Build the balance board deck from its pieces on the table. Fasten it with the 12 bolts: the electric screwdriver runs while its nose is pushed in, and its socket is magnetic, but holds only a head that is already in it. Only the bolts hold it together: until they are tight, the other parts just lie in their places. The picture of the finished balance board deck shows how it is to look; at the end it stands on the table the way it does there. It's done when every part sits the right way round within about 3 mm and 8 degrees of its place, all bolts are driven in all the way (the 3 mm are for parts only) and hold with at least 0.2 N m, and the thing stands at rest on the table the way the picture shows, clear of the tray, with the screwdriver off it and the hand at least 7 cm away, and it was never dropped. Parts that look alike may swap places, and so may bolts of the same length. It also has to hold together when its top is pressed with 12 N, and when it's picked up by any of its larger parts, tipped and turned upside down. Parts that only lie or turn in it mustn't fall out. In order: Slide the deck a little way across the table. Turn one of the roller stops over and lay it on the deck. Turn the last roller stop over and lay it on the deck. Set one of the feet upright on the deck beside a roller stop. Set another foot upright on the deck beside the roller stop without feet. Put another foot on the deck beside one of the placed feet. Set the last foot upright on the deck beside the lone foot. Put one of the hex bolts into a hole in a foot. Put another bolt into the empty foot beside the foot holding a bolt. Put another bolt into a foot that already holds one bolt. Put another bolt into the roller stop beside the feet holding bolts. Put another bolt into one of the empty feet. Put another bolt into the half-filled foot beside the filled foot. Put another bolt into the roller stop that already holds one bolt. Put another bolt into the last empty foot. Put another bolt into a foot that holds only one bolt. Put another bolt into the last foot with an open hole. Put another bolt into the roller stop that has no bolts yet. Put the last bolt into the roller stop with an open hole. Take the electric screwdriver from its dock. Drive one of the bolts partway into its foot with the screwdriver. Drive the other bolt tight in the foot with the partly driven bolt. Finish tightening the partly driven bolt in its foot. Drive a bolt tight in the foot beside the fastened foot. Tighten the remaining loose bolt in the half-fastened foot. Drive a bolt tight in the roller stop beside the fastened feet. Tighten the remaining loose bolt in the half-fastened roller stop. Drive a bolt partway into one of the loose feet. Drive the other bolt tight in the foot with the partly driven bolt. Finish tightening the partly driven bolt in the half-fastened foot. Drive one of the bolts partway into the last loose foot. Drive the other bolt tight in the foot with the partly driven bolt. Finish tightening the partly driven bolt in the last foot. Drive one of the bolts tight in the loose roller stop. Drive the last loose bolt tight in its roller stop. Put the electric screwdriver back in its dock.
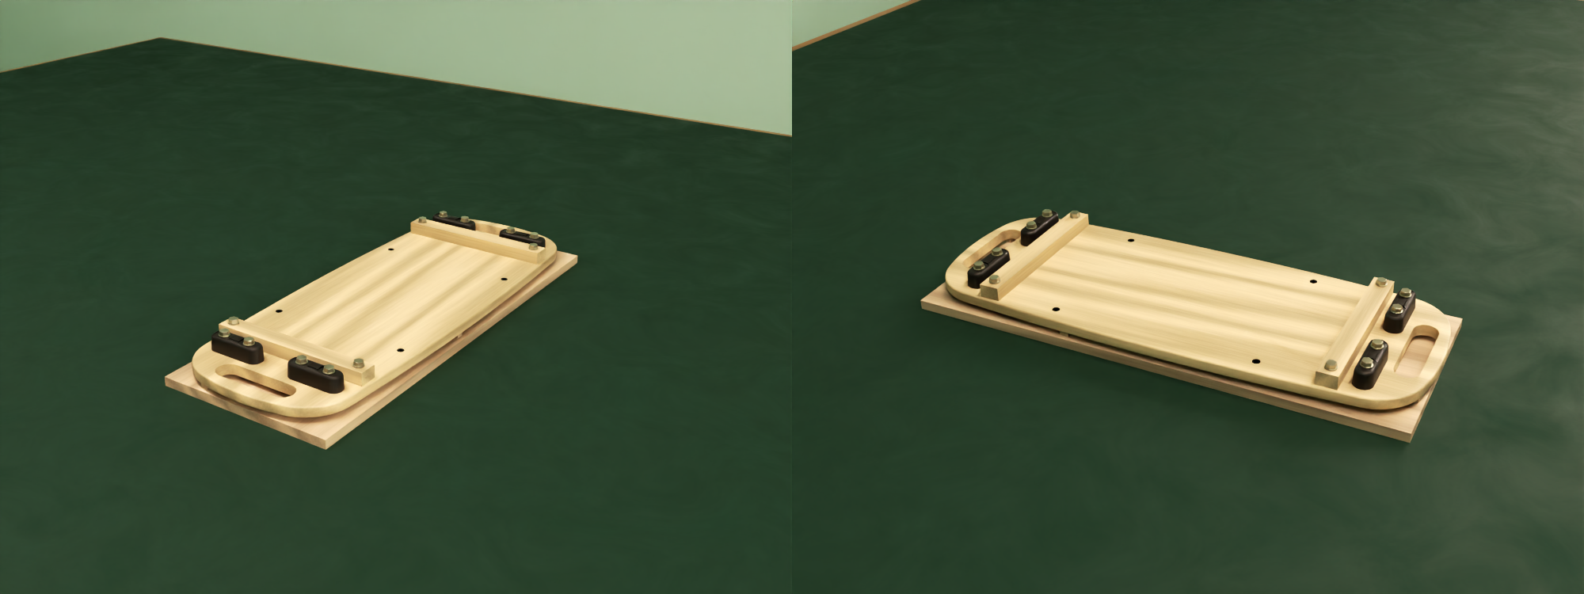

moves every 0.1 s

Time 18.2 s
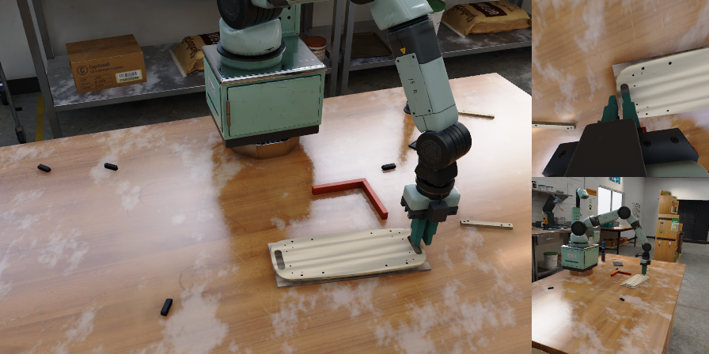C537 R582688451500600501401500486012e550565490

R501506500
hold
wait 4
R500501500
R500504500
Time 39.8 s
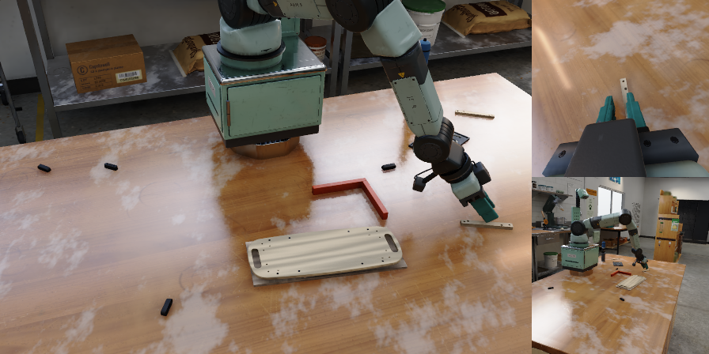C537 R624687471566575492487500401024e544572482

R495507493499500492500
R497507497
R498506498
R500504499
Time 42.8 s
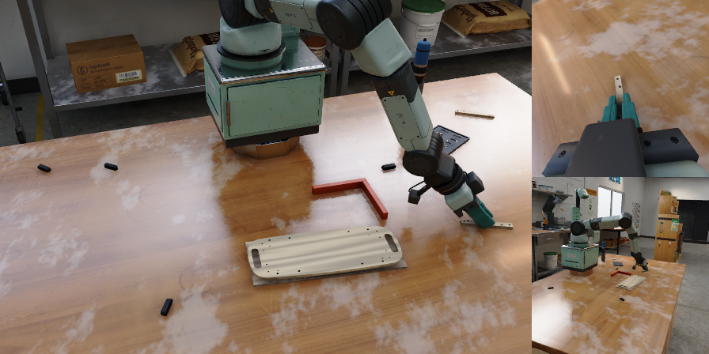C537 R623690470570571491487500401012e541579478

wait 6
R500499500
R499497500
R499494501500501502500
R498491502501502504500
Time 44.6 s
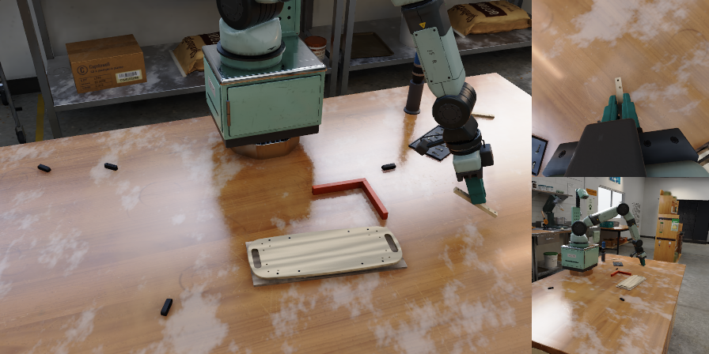C537 R617679476535593488468501405012e556556501

R491492509506509517500
R491493509507509517500
R491494509508509517500
R490494509508509516500
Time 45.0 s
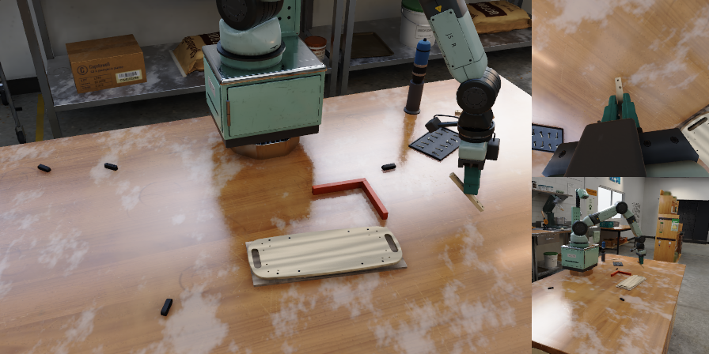C537 R614676479511599495455501411011e560555508

R490495509508509516500
R491496509509509516500
R491498510510509516500
R490498509510509515500
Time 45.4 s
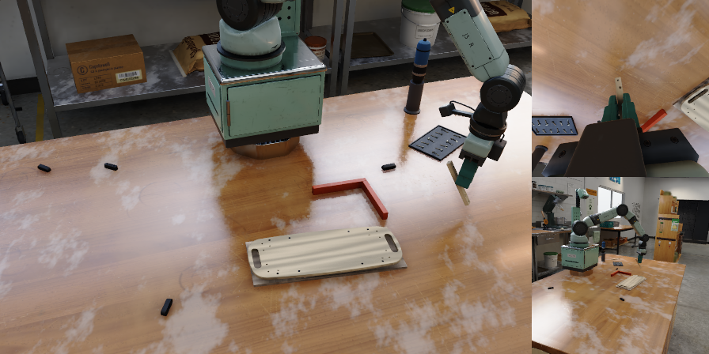C537 R610674483489599508444500417011e564560509

R489499510511508514500
R489500510511509515500
R490501510512509514500
R490501509512509514500
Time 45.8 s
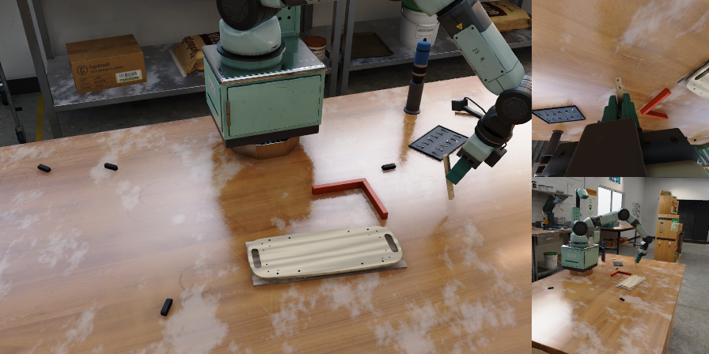C537 R606674487472593525434500425011e567569506

R490502509513509513500
R491504510513509513500
R491505509512508512500
R492506507511507510500
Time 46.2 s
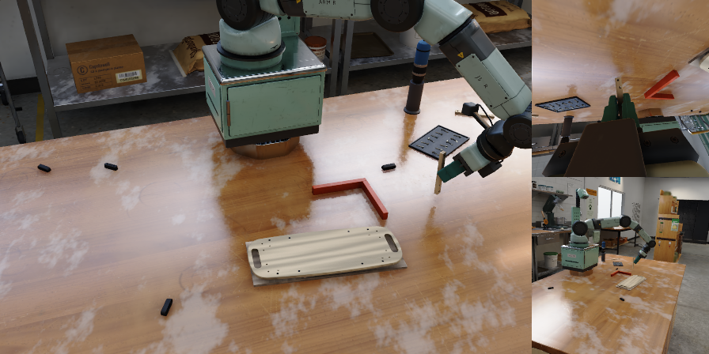C537 R602675491461582543426500433011e568583502

R493507505509506508500
R495508505507505506500
R497508504505503504500
R499507502
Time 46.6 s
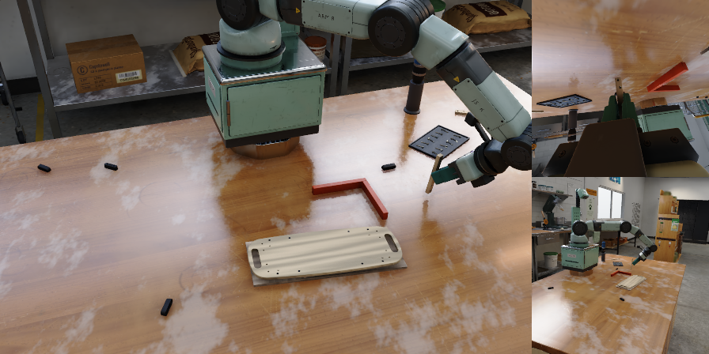C537 R600678493457571556421500439011e567593499

R500506501501501501500
hold
R500502500
hold
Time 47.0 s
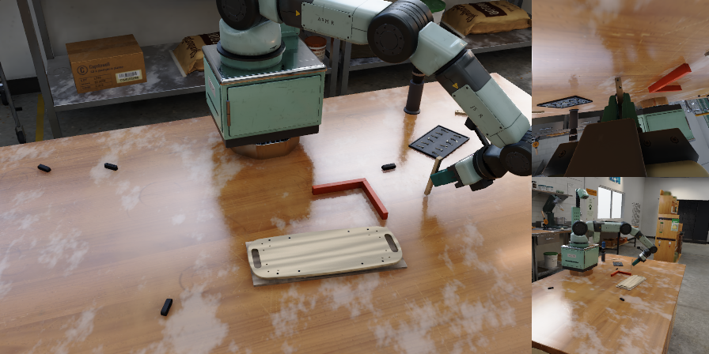C537 R600680493457570557420499440011e568595499

hold
hold
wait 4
R500501500
hold
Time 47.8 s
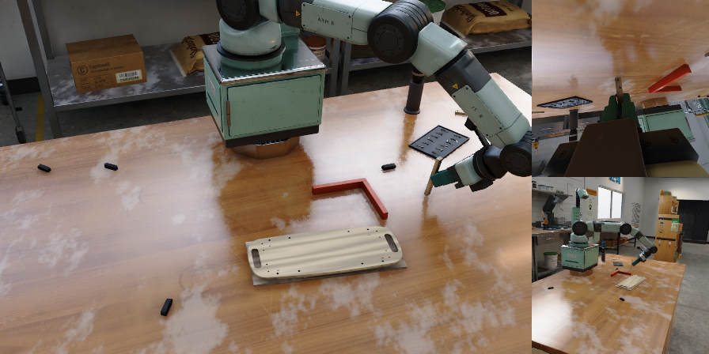C537 R600680493457570557420499440011e568596499

R500501500
R500501500
hold
R500501500
hold
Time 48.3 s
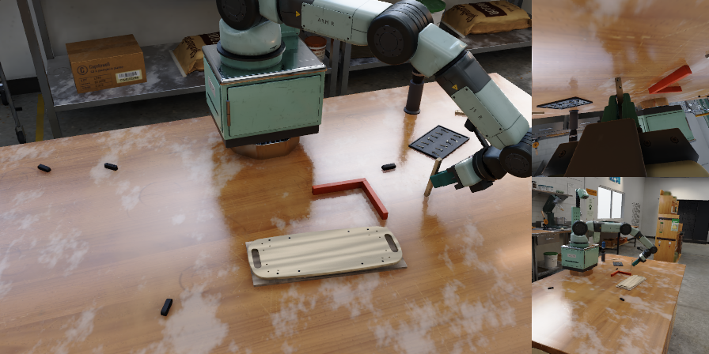C537 R600681493457570557420499440011e568596499

R500501500
hold
R500501500
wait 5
R500501500500500499515
R500501500500500499504
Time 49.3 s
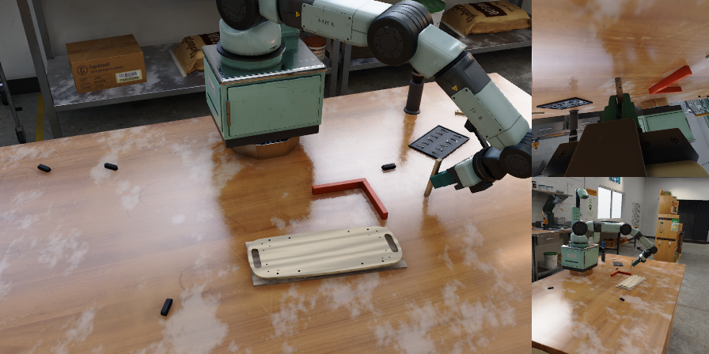C537 R600681493457570557420500440011e568596499

R500501500500500500509
hold
hold
hold
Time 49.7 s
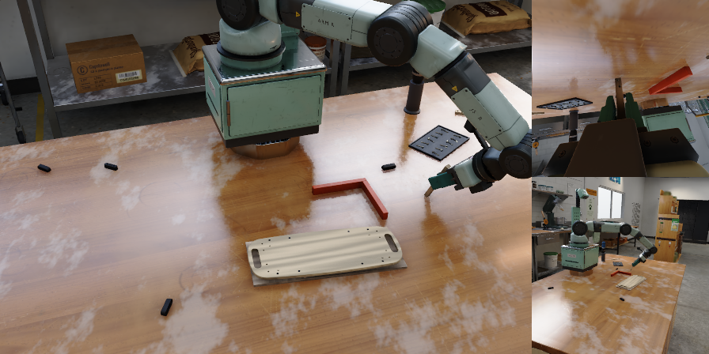C537 R600681493457570557420500440020e568597499

R500500500500500500506
hold
hold
hold
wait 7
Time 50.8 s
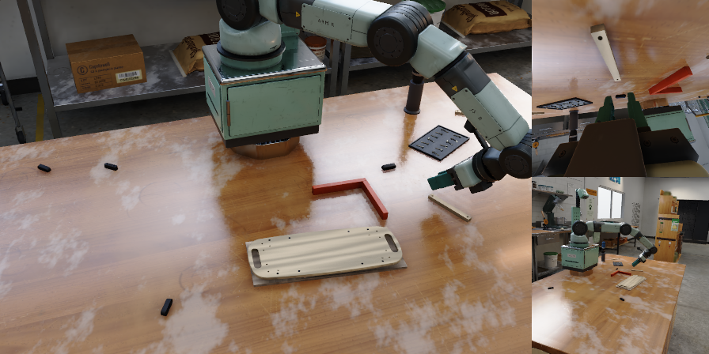C537 R600681493457570557420500440026e568597499

R500499500500498500500
R500499501500496500514
R500500501501493501500
R500501501501490501500
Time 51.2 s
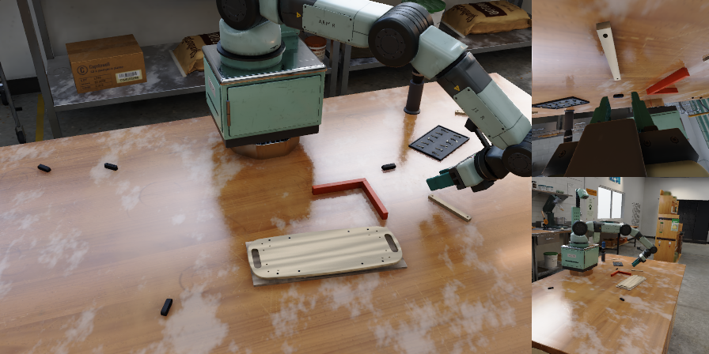C537 R600681493452569554425500434040e568598500

R499501501502486502500
R499499501502483502500
R499500500502481503500
R500500500502480503500
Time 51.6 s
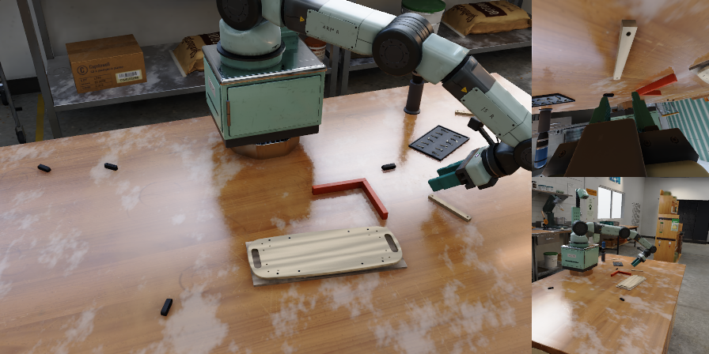C537 R599681493440567544440500420040e572605505

R499502500502480503500
R498501500501480503500
R498500500501481503500
R499500501501481503500
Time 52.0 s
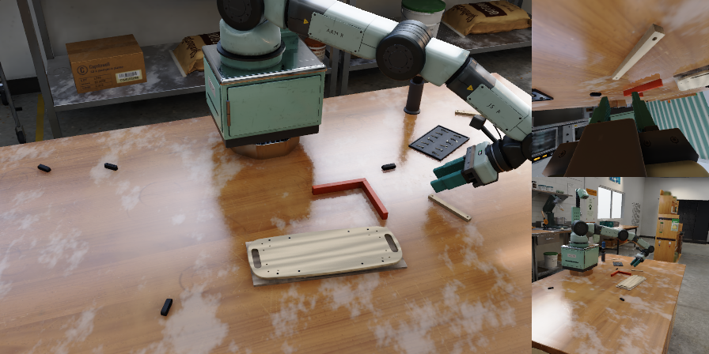C537 R599681494427563527464500407040e575611512

R499500500501480503500
R499500500500480503500
R499500500500481503500
R499500500500480503500
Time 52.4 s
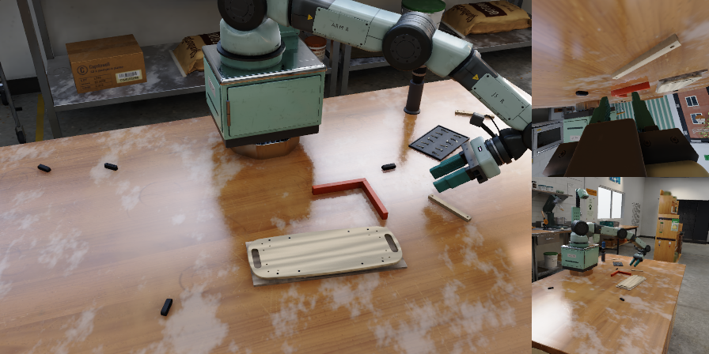C537 R598681494419559504495500400040e579609519

R498500500500480504500
R499499500500480503500
R499500500499480503500
R500499500499480503500
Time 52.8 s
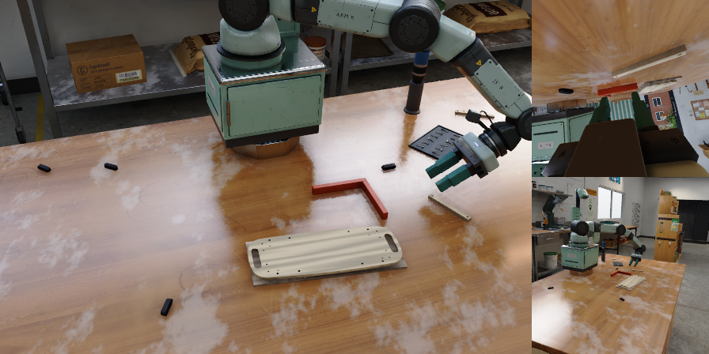C537 R598681494419555480523500403040e582602526

R500500500499481503500
R501500500499481503500
R501500501498480503500
R500500501498480503500
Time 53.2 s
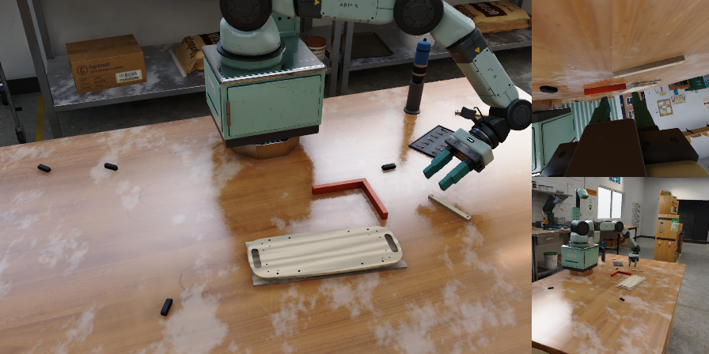C537 R598681494425551458549500413040e584596535

R500500500498481502500e502484517
R500500500498481502500
R500500501498480503500
R500500501498480503500
